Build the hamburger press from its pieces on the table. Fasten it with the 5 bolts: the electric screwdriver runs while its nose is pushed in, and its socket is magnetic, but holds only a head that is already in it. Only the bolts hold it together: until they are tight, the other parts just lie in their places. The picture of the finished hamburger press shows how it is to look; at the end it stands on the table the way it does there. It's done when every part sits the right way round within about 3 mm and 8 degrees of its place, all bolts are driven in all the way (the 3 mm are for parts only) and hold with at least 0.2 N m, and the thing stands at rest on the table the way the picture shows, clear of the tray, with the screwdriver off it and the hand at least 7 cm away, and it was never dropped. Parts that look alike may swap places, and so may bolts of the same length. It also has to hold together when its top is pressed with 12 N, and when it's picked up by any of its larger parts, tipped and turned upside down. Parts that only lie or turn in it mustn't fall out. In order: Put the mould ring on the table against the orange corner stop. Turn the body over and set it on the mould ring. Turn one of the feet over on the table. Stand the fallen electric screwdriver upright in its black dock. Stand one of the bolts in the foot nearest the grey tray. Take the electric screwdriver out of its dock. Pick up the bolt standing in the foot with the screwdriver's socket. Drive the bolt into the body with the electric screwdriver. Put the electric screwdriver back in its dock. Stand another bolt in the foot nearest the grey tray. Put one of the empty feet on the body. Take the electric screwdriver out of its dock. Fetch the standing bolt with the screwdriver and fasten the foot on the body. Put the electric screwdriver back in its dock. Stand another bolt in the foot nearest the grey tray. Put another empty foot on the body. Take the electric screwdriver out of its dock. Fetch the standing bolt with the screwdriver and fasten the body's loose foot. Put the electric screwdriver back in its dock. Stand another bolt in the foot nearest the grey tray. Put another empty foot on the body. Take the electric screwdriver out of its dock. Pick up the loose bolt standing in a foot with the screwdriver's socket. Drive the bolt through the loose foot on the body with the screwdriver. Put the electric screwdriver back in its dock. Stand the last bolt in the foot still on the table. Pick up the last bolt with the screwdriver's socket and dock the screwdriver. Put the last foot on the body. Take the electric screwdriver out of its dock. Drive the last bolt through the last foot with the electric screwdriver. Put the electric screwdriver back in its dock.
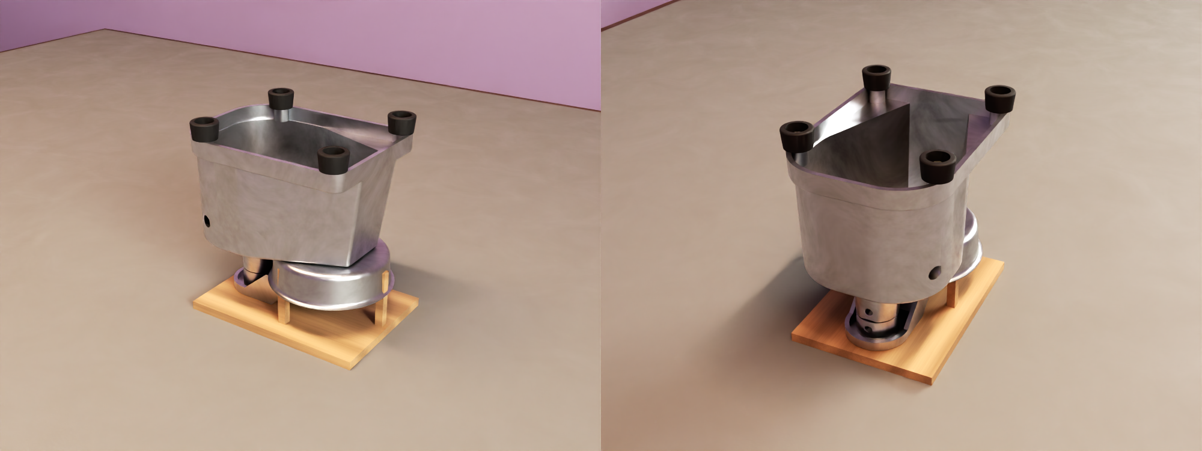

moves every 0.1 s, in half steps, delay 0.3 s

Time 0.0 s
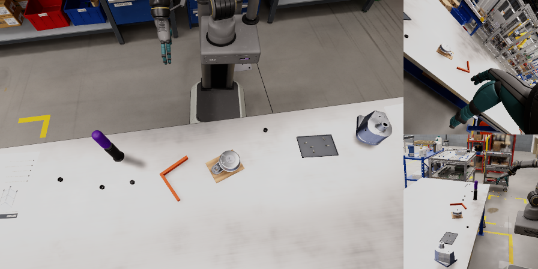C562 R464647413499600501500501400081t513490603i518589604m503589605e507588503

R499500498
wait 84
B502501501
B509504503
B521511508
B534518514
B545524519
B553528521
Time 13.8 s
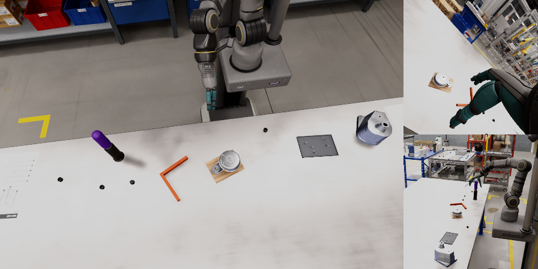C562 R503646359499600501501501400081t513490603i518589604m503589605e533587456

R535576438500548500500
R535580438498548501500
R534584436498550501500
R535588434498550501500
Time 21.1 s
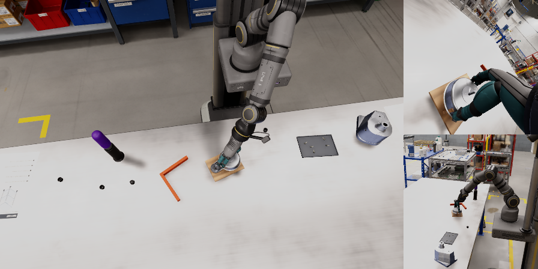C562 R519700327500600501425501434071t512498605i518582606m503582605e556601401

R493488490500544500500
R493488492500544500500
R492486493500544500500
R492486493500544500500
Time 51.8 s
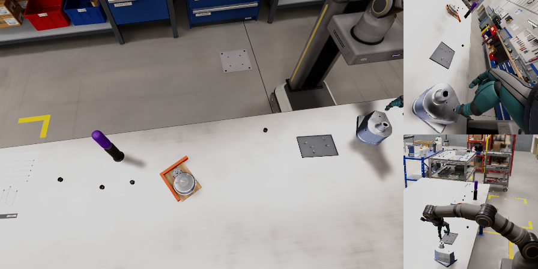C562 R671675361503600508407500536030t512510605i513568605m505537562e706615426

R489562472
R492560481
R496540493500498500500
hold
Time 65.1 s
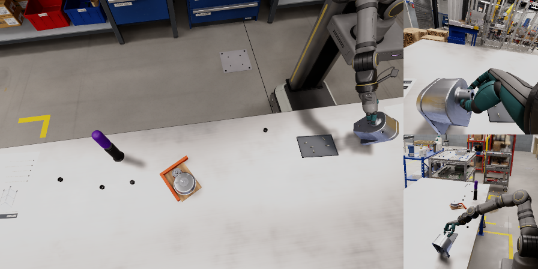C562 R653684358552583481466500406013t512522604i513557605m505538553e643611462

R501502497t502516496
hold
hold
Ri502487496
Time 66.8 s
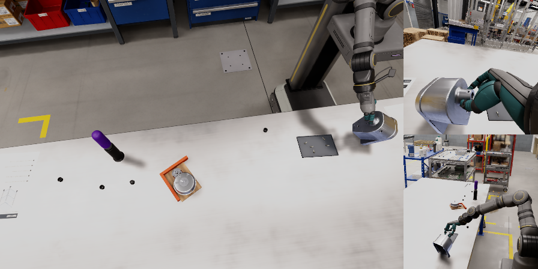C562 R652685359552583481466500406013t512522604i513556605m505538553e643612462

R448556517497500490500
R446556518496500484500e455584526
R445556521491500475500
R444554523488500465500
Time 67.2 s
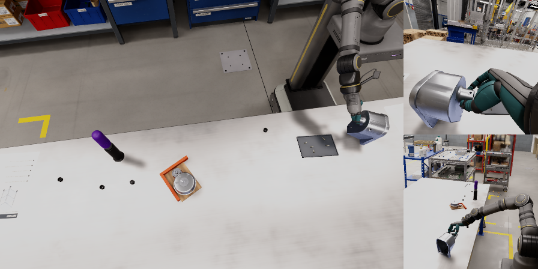C562 R643690361554582480466500406013t511521604i513556605m505538553e638619465

R444556523485502460500i501486496
R448562521484500458500
R458562516485500460500
R470560512487500464500
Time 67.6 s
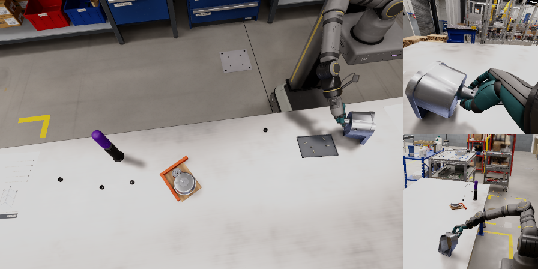C562 R634698364563574477466500406012t513523604i514558605m505538553e631633469

R481552508489500472500
R488540504490500478500t502514496
R494526501495500487500
hold
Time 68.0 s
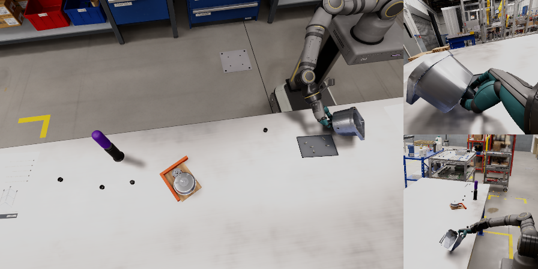C562 R627707367577557472466500406011t513524603i512558605m505538553e628652472

hold
hold
hold
hold
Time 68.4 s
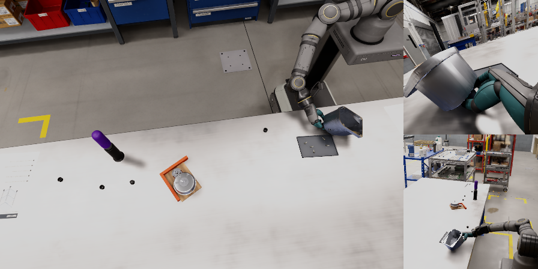C562 R626713368582548470466500406010t513525603i512557605m505538553e629660470

R502500499t502510497i502489497
Rt501503499i501496499
Rt500499500i500501500
Rt500499500i500501500
Rt500498500i500502500
Rt500498500i500502500
Rt500493500i500506500m500500501
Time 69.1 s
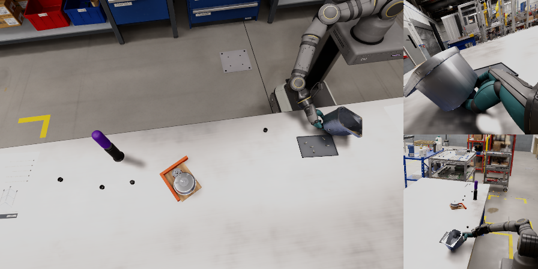C562 R626713368583548470466500406012t513524603i512558605m505538553e629660470

R500500500t500491501i500507500m500499505
Rt500492501i500505500
Rt500495501m500500505
Rt500497500m500500505
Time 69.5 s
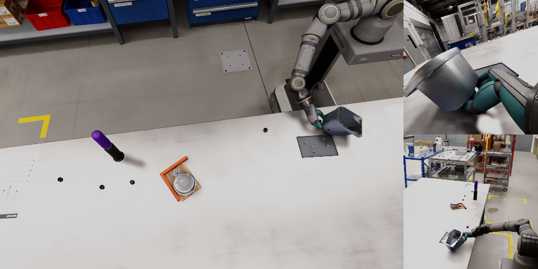C562 R626713368583548470466500406018t512519604i512563605m505538553e629660470

hold
R500498500m500499503
R494494501m500500502
R484490504
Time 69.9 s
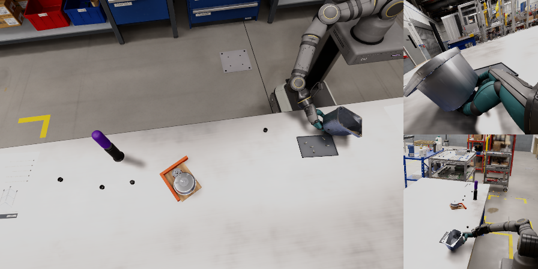C562 R626713368582548470466500406026t512513604i512566605m505537560e629660470

R473484508
R465482512
R464478513
R465480512
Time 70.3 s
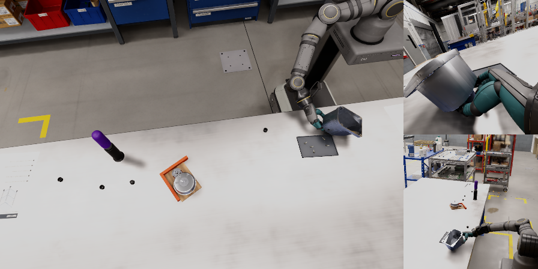C562 R624712368582548470465500406027t512512604i512566605m505537562e629660470

R471482509
R479488507
hold
hold
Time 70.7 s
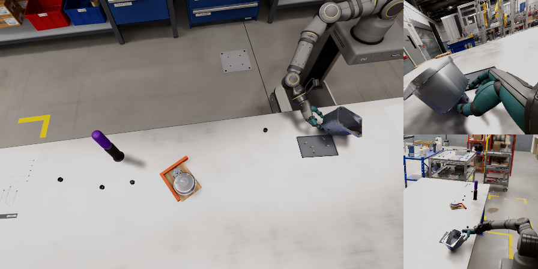C562 R619709370582548470466500406027t512512604i512566605m505537562e629659470

hold
hold
hold
hold
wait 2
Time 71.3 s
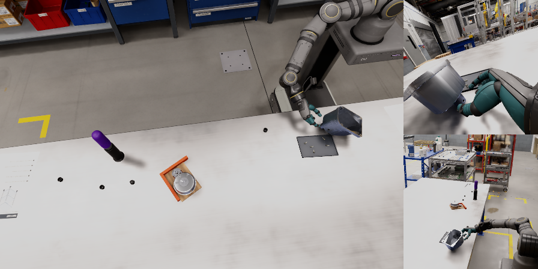C562 R616708371582548470466500406027t512512604i512566605m505537562e629658469

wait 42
Rt500498501i501503501m500500502
Rt500492501i502510501m499502515
Rt500485501i504517501m498516533
Rt501481499i504518499m498543539
Rt501485498i504513498m499546528
Rm500533512
Rt500496499m500519501
hold
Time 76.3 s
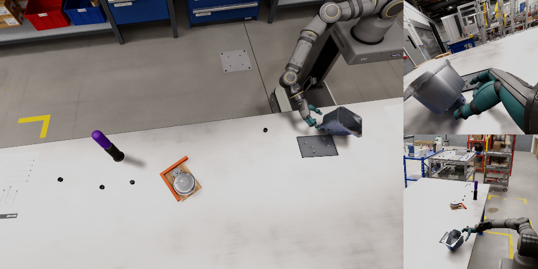C562 R616708371582548470466500406056t512498605i516583606m504550595e629658469

hold
hold
hold
hold
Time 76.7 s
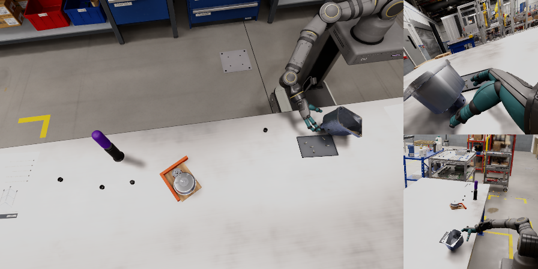C562 R616708371582548470466500406081t513490603i518589604m503587606e629658469

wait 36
R500484500
R501460502i500499500
R502426504t500505501i500494501m500494500
R502396504t500511501i500489501m500489500
R504372503503496501500t500512501i500486501m500489500
R506358503506492499500t500513500i500488500m500489500
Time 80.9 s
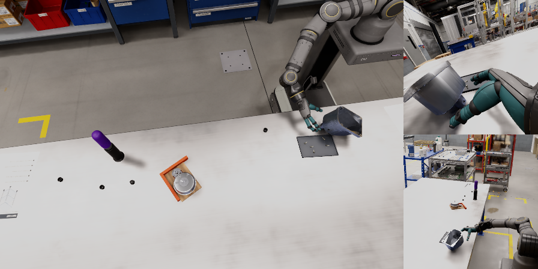C562 R616706371582548470466500406081t513490603i518588604m503589606e628657470

R515360508513484500500t500511500i500489500m500489500
R526368515520478498500t500501500i500501500m500499500
R536388521527472499500t500513499i500492499m500495499e519428476
R543410525532468501500t501528495i499483497m500490498
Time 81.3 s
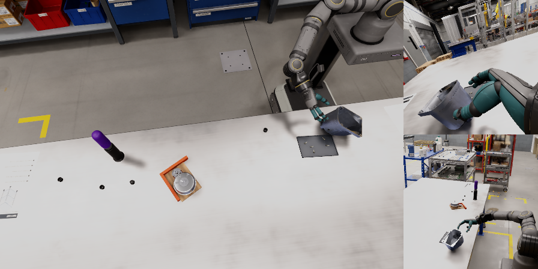C562 R617688372583548471467501406061t513502605i518574606m503577606e628645473

R547436527536466503500t503542487i499472493m500484496
R551456527540466506500t504536486i499476493m500483496
R552470529539468509500t499482503i501512502m500503501
R553482531541470512500
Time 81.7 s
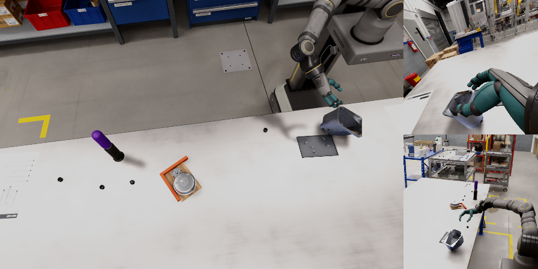C562 R621669375585551489479513403037t513517604i518564605m503569605e631633470

R554488532540470515500t498472507m500510503
R556494531541472517500
R556496531540474519500
R555500530539476522500
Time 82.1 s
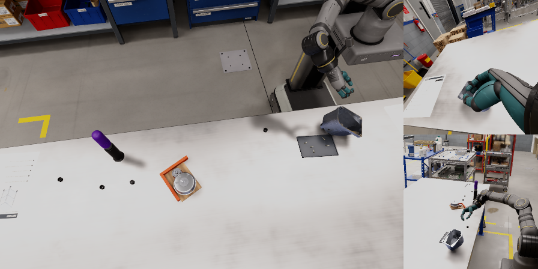C562 R629663381583554514495533406023t514525602i517560604m503563604e634625465

R555502530538476527500
R554506528535478531500
R556506524534480534500
R555506522531482536500e538458486
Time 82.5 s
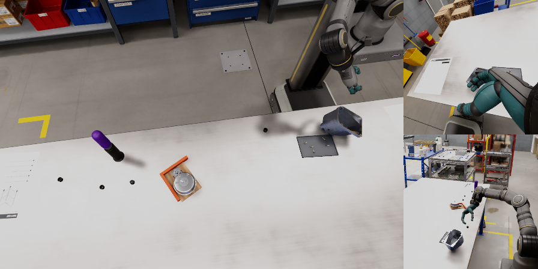C562 R638662387574556538504553415041t512512604i518566605m503566605e639619460

R556506520530484538500
R555504518526486540500
R554504516524488544500
R554504512519488544500
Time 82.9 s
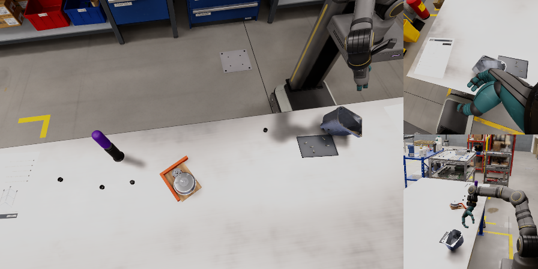C562 R646663391559558557502569427042t512512604i518566605m503567605e645612458

R555502509516488546500
R555502505512490548500
R555502500509492550500
R554502498506492549500
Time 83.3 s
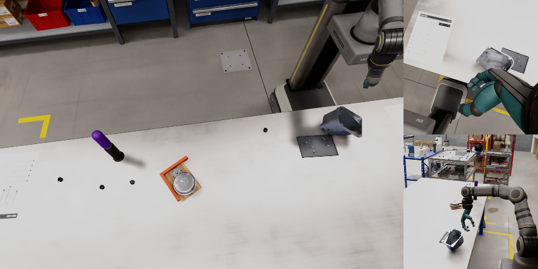C562 R654664394540561569490577438042t512512604i518566605m503567605e653605456

R555500493502492549500
R554498491497492549500
R557496487493494549500e550478491
R557494483488494550500
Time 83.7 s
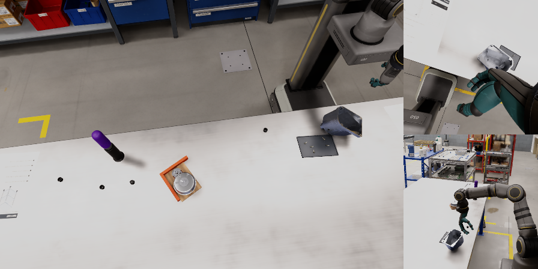C562 R662665395520564574473576441042t512512604i518566605m503567605e662599454

R557492478483494548500
R556490477480494547500
R555488475476494545500
R555488472474494544500
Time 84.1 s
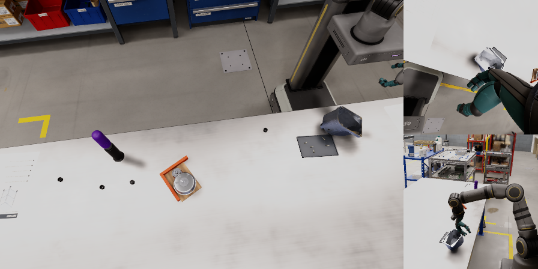C562 R670664393499568573455565438042t512512604i518566605m503567605e671595452

R556488470472492540500
R557486467468492538500
R557486467467492536500
R557484467463492533500
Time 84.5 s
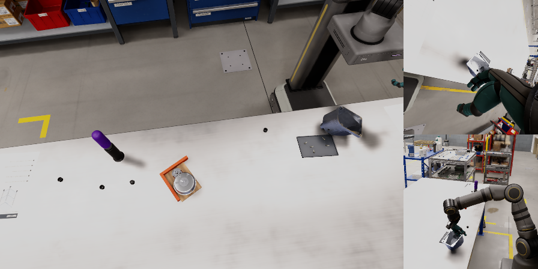C562 R678663389479574564443544430042t512512604i518566605m503567605e678593451

R559484466461490533500
R559482466459490529500
R558482464457488526500e527508483
R556482465456488524500
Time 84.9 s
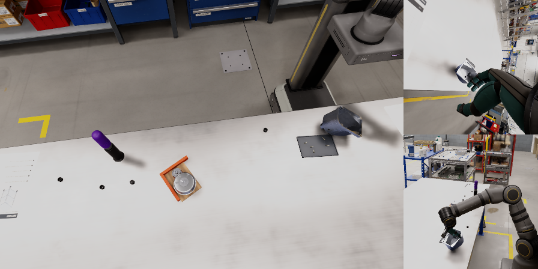C562 R687660383460577549440519422042t512512604i518566605m503567605e684593448

R553484464456486519500
R554486466455486518500
R553486467454484516500
R550488466453484514500
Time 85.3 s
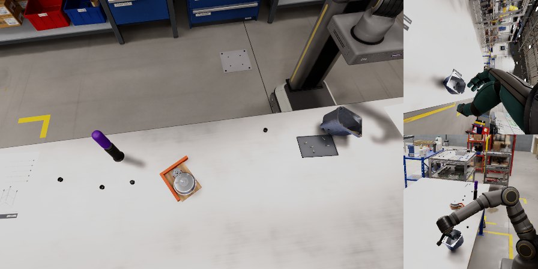C562 R696658377446579529444491418042t512512604i518566605m503567605e689594445

R548490467454482511500
R545496469453482510500
R538514473458482507500
R530536479466486505500
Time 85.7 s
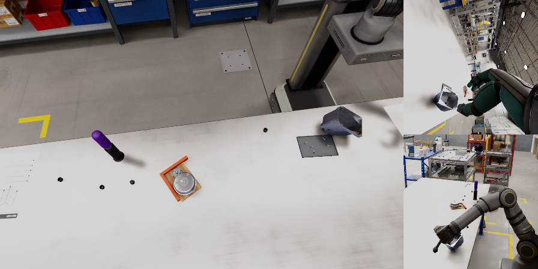C562 R704655371437578504452466419042t512512604i518566605m503567605e694596443

R517554486477490503500
R510560493e506530465
R503548496
R499530498
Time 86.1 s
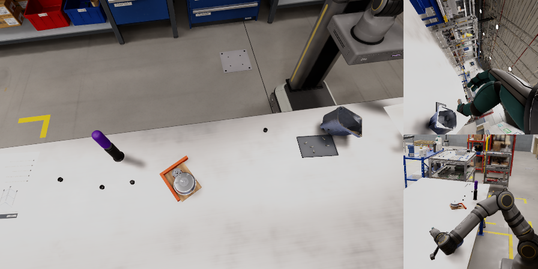C562 R711656366434573480462445426042t512512604i518566605m503567605e697598440

hold
hold
hold
hold
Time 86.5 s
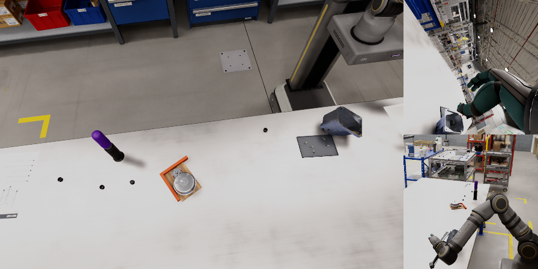C562 R712664365434571475464441428042t512512604i518566605m503567605e698602435

hold
R498504501
R498516501e498516501
R498534501e498534501
R499554498e498554501
R499566498e499568503
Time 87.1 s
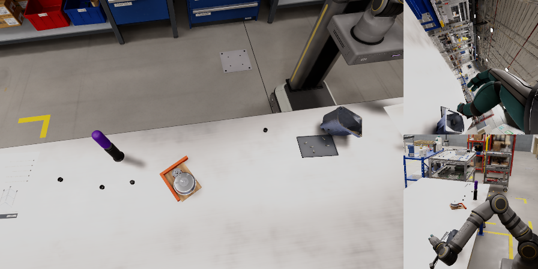C562 R712665365434571475464441428042t512512604i518566605m503567605e698602435

R499572498e499574503
R500572500e499574503
R500562500e498566505
R498546501e498552508
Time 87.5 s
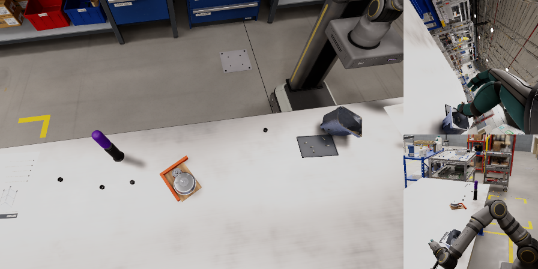C562 R712674365434571475464441428042t512512604i518566605m503567605e698609435

hold
R497510499
hold
hold
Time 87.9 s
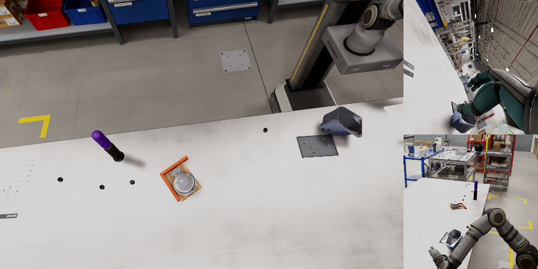C562 R712683365434571475464441428042t512512604i518566605m503567605e698619434

hold
hold
hold
B500499500
B498493500
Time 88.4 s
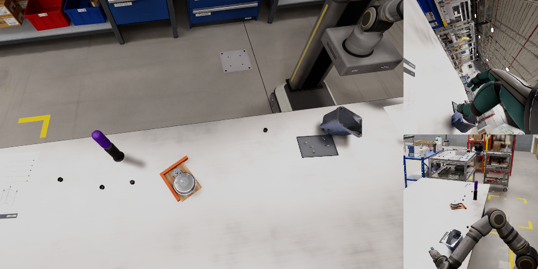C562 R712684365434571475464441428042t512512604i518566605m503567605e698621435

B494481500
B489468500
B485456500
B482447500
B480439501
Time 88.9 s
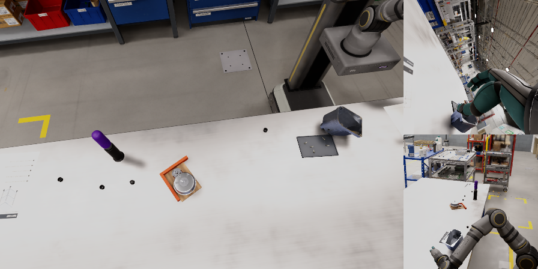C562 R708684366434571475464441428042t512512604i518566605m503567605e695621436

B479435501
B479434500
R500500500 B479436500
B480441500
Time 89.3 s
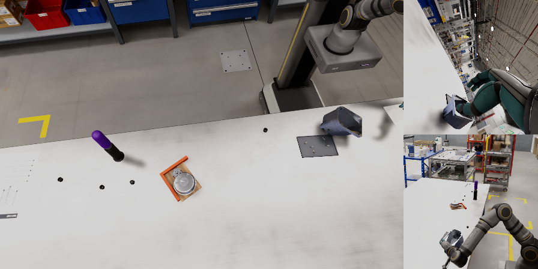C562 R686684370434571475464441428042t512512604i518566605m503567605e675621440

B483448501
B487458500
B491470500
B494484500
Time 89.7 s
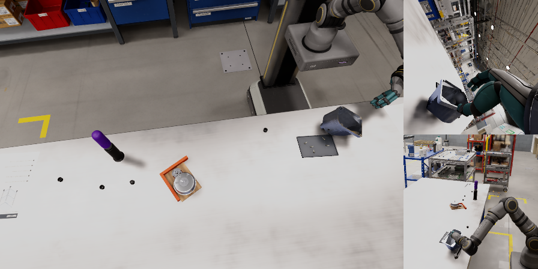C562 R660684376434571475464441428042t512512604i518566605m503567605e649621445

hold
hold
hold
hold
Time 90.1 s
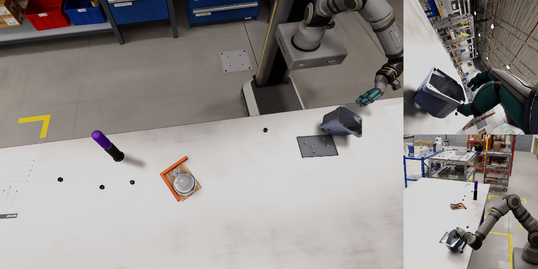C562 R649684378434571475464441428042t512512604i518566605m503567605e636621448

hold
hold
hold
hold
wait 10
